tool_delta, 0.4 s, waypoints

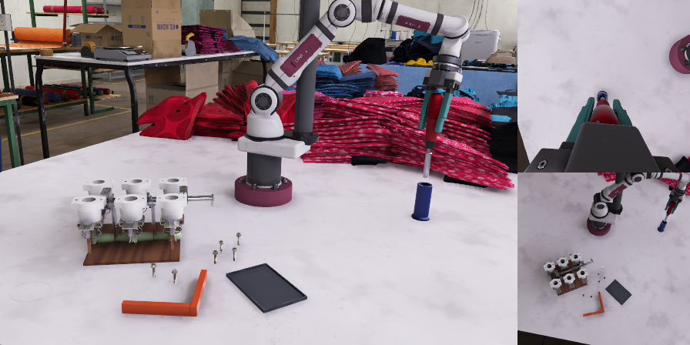R 442 240 1192, -19 97 -18, -68 0 73, 35. Camera 495, 1 30 95, 100 -3 0

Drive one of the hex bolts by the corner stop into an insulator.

R636442535498491485490
